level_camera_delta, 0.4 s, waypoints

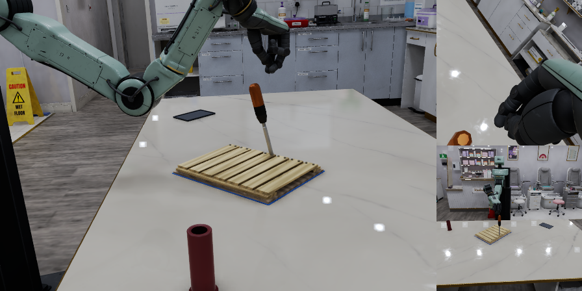R 127 174 1145, 11 99 3, 83 -11 54, 0, tips 21 67 141, 31 59 148, 7 54 143, -13 49 73. Base. Camera 445, -2 32 95, 100 5 0

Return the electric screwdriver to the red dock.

R475497509496493494507t499475508i500511502m501516507r500499507 B500500500
